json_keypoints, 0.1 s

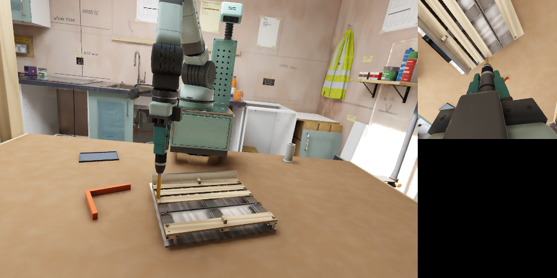R 442 -116 948, 2 -1 -100, 99 -14 2, 31. Camera 1062 -43 1160, -96 8 -27, 5 99 11
{"arm": {"points": [440.1, -115.3, 1068.1, 417.0, -112.6, 947.7, 467.0, -119.6, 948.5]}}

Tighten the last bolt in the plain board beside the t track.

{"arm": {"points": [439.1, -113.6, 1067.1, 429.7, -112.8, 947.0, 449.6, -115.6, 947.1]}}
